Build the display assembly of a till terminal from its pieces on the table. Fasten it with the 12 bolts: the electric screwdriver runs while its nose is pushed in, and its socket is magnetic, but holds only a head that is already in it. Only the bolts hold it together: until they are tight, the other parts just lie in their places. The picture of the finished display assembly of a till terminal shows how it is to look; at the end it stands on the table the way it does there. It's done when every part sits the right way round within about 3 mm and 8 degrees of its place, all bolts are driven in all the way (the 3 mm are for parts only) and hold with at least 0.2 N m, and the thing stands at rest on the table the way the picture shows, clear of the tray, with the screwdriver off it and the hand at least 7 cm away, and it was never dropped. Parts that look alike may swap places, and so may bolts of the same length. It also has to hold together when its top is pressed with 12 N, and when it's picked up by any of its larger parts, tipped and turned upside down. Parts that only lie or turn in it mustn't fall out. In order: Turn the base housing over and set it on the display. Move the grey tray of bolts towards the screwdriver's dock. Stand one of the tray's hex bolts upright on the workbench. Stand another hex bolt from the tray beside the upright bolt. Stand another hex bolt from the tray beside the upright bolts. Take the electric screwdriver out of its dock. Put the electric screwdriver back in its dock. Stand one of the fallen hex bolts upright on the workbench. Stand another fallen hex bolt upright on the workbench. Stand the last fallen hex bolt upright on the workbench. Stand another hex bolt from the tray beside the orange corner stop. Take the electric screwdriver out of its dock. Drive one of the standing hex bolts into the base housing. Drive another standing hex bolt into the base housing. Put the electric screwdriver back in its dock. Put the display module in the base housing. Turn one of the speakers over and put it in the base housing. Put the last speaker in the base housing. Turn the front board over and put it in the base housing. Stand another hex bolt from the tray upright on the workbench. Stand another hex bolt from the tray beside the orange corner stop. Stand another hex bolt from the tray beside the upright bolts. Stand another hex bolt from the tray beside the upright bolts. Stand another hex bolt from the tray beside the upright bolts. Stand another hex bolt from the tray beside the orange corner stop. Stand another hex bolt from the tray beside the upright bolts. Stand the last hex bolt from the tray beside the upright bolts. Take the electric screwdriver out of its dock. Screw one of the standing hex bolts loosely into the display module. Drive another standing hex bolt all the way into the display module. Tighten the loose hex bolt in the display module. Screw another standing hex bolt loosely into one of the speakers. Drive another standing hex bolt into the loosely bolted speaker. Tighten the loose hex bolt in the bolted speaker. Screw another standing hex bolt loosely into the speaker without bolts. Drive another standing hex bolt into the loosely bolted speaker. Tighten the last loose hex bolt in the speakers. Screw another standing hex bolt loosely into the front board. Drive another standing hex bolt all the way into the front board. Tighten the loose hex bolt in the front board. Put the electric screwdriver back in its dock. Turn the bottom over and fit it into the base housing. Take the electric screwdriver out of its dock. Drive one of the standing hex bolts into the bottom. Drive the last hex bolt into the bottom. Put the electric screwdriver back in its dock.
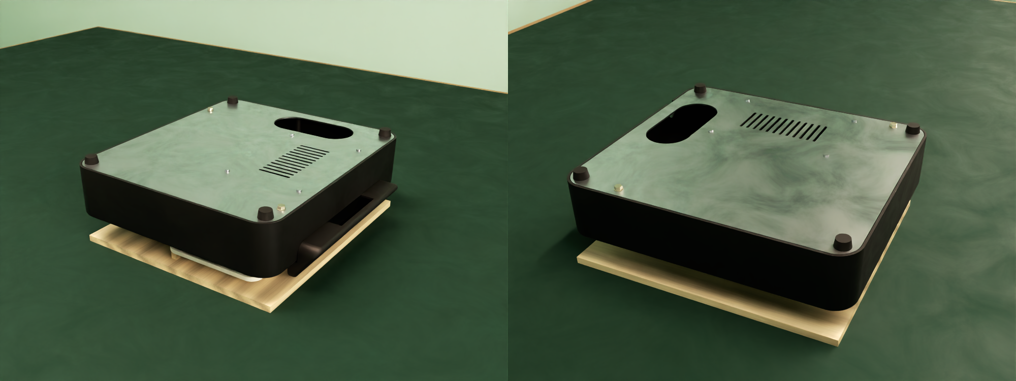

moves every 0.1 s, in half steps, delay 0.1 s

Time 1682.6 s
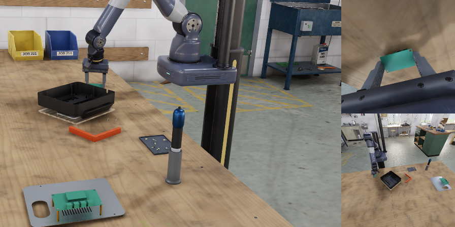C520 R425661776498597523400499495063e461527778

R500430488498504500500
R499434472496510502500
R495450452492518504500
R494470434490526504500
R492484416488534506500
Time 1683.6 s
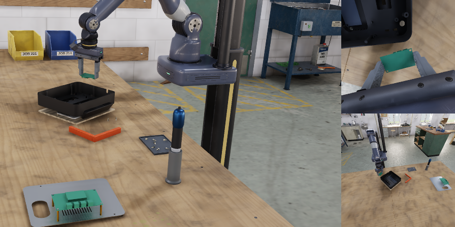C520 R422642746499600509406496535063e471521771

R493502450492518500500
R497502474494510500500
hold
hold
hold
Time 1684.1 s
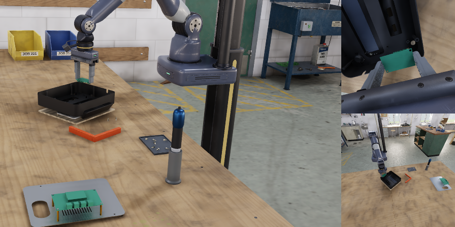C520 R420642731500600501415500553063e469525767

hold
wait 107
R502504502
R500510502500502502500
R500520502
R500532504
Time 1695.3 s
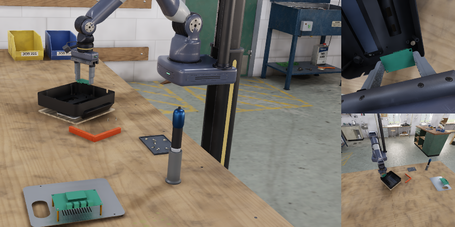C520 R420644731499600501416499554063e469526767

R500540504
R498540502
R500532502
R500522502
R502510502
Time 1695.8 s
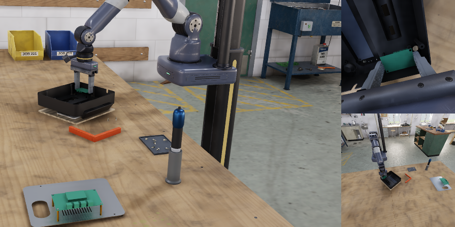C520 R420654732500600501416499554063e465531764

R502502502
hold
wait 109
R500500502
hold
R498500500
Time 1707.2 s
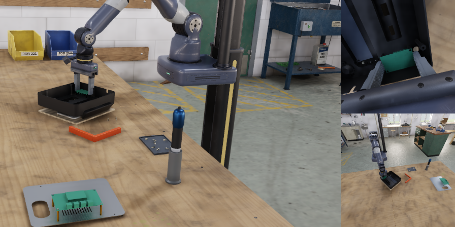C520 R420655732499600501416499553063e465532764

hold
R500500500
R502500500
R502500502
R502500502
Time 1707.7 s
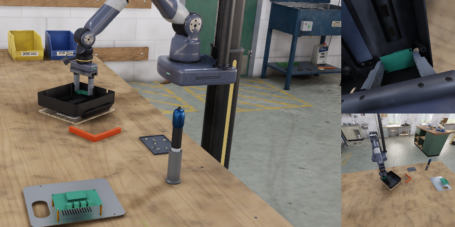C520 R419656731499600501416499553063e464533763

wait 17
R502500502
hold
R500500502
R500500502
R500502500
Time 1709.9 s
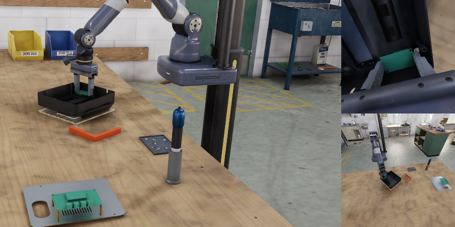C520 R419656731499600501416499553063e464533763

hold
hold
R500500502
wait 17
R502498502
R504498504
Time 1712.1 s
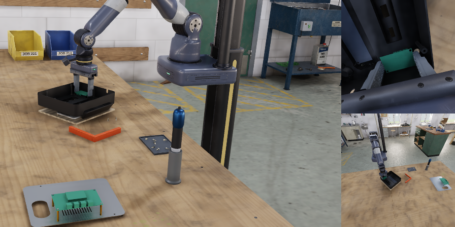C520 R419657731499600501416499553063e464534763

hold
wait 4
R502498500
hold
hold
R500500502
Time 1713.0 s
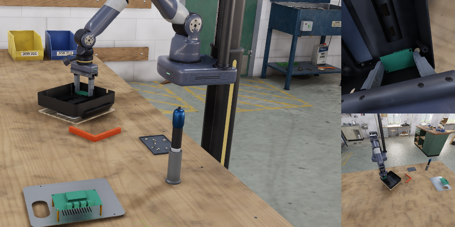C520 R420657731499600501416499554063e464533763

R500498504
hold
hold
R502498502
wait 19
R502500502
hold
hold
hold
hold
hold
hold
hold
hold
hold
hold
hold
hold
hold
hold
hold
hold
R500500502
R500502502
hold
hold
hold
hold
hold
hold
hold
hold
hold
hold
hold
hold
hold
R502498502
R502496502
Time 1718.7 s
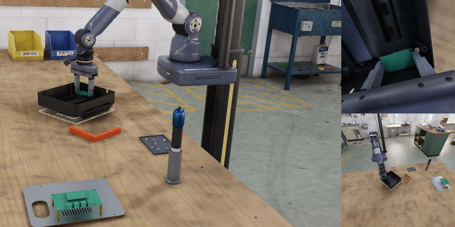C520 R420657732499600501416499554063e464533763

R500494502
hold
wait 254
R500500500
hold
R502500502
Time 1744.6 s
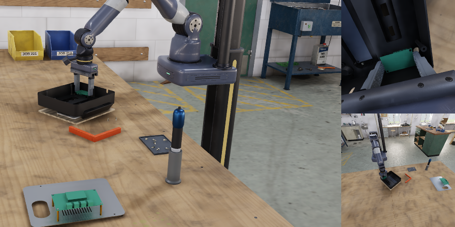C520 R419656732499600501416499554063e464533763

hold
R502500502
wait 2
R500500500
hold
R502500502
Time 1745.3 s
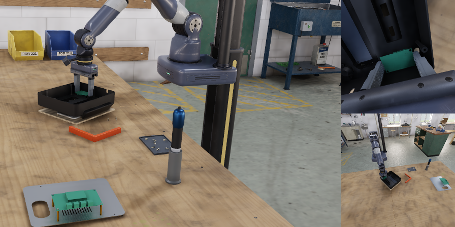C520 R419657731499600501416499554063e464533763

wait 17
R500502502
hold
hold
R502502504
hold
R502502502
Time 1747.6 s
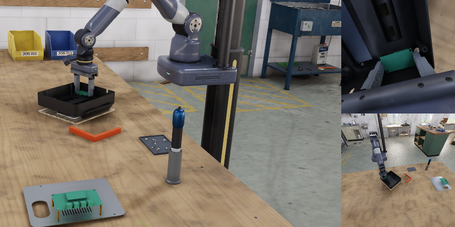C520 R420657732499600501415499553063e464533763

R502502502500500500500
R502504502
hold
R500504502
hold
hold
R500502504
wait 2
R502500502
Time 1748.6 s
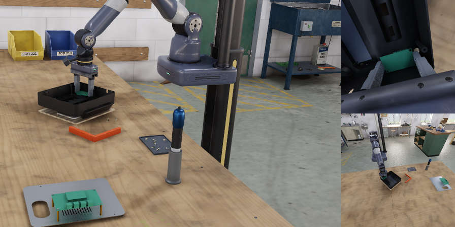C520 R419657732499600501415499553063e464533763

hold
R500500502
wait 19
R500500502500500500514
R500500502500500500503
hold
hold
hold
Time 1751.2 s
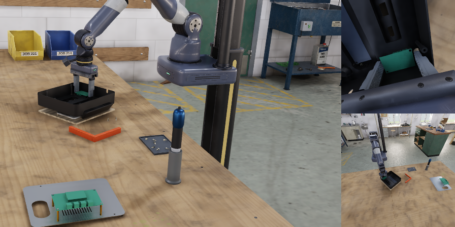C520 R419657732499600501415499553066e464534763

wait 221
R502496502
R502488502
R502478502
R500464502
R500450502
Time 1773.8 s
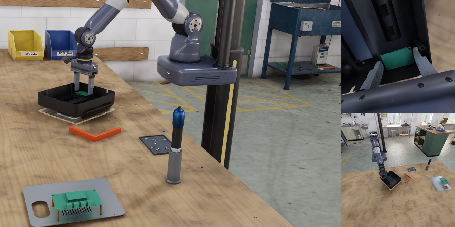C520 R419654732499600501415499553066e465532764

R504434500498500500500
R512430490494496498503
R523436475490490494500
R535454455482486492494
R552472433474480489500
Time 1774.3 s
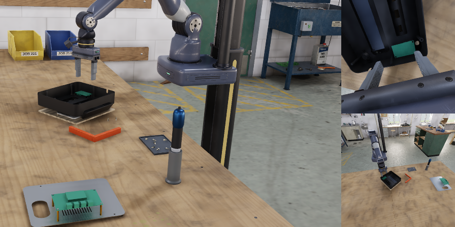C520 R423638728502600495413504549069e471523768

R566486420470476487494
R572492416466474487500
R574494416464474489497
R576494418464476491500
R580496416466476493500
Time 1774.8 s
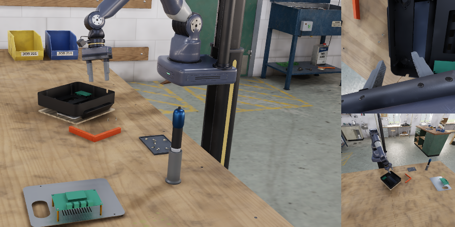C520 R441635705516593468406524523058e476521765

R576494414466478495500
R574494412466480497495
R572494412466480499500
R568496414468482499497
R562498419468484501500
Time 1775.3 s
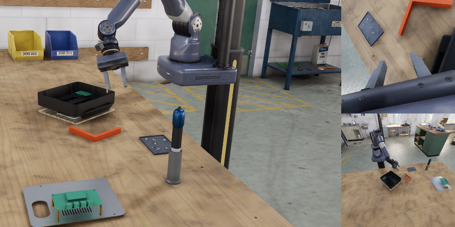C520 R461633681527580446405529496050e481523757

R562500421468486505500
R566500418468486507500
R568498416470488507495
R566494418472490509500
R564490418472490511500
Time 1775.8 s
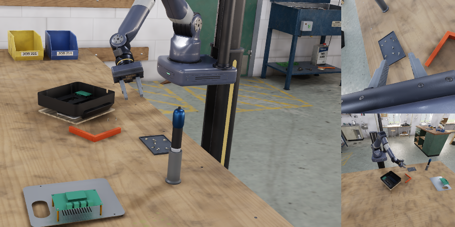C520 R479633658531564430405520476045e487529746

R566494418472492511500
R564500424474494511496
R556512435476496511500
R539532455482496508500
R523556473488498506500
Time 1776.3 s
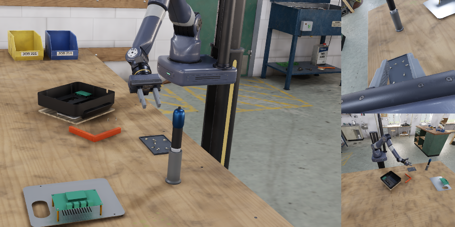C520 R495634637530549418406503467041e496537735

R510570484
R504574494
R502562500
R502538502
R502518502
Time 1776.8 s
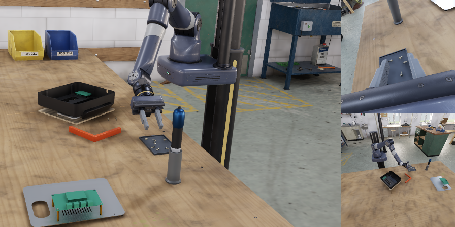C520 R497652634530547417406500466041e495553727

hold
hold
hold
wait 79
R502502504498500500492
R502510504
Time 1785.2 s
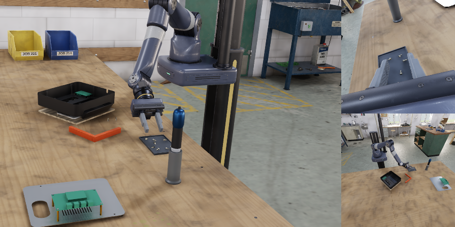C520 R497653634530547417406500466041e495555726

R504518504
R506526504500500500492
R506530506
R504526506500500500492
R504516506
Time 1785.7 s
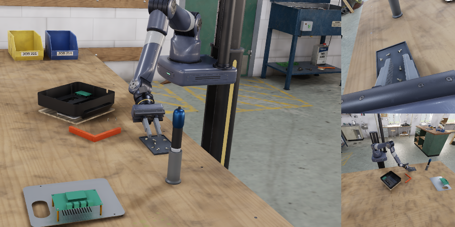C520 R498659634530546417406500466025e495559724

R502506504500500500494
hold
hold
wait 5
R502500502
R502504502
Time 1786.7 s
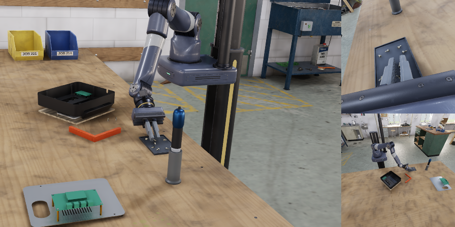C520 R499662635530547417406500466011e495561724

R500506502
R500506502
R500504502
R500504502
R500504502
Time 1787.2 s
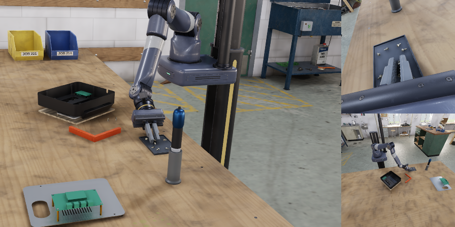C520 R499664635530547417406500466011e495563723

R502504502
hold
R500498502
hold
hold
hold
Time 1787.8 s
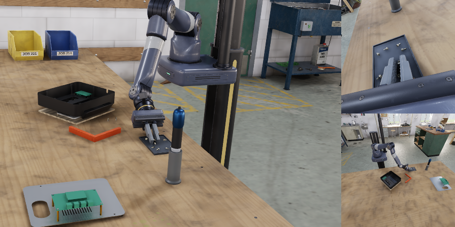C520 R499664635530547417406500466011e495563723

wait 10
R500498502500500500496
hold
R500498502500500502496
R502498502500500502497
hold
hold
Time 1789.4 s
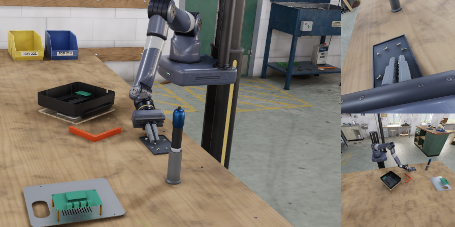C520 R499664635530547417406499466006e495563723

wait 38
R500494504
R500488504
R498476504
R498464506500496504500
R496462512498490514500
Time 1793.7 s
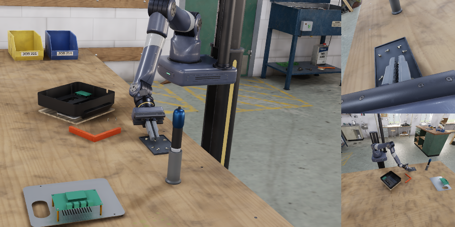C520 R499661635530547417406499466006e495561724

R492466520497482524500
R485480528497474534500
R481492534495468544500
R481498538495464548500
R481498538495462548500
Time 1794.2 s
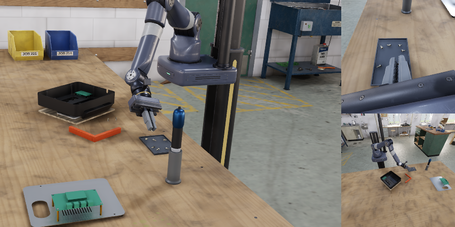C520 R495655642532554422421470446006e493552728

R481496538495460546500
R481498540495458546500
R479498540495458546500
R479502540495458544500
R477502539495458542500
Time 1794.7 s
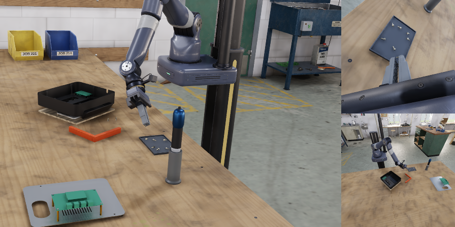C520 R490655651534565432462443427006e489546733

R477502541495456542500
R479502540495456542500
R479502540497454542500
R479502540497454540500
R477502539497454538500
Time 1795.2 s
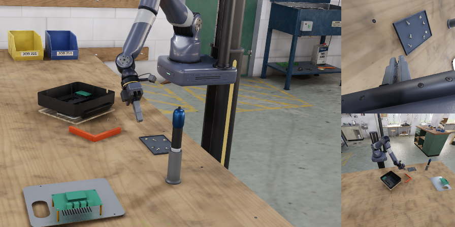C520 R483656663532576444525436427006e487541737

R475502541497452538500
R477502539497450536500
R479500538499450536500
R479500538499450536500
R479500538499450534500
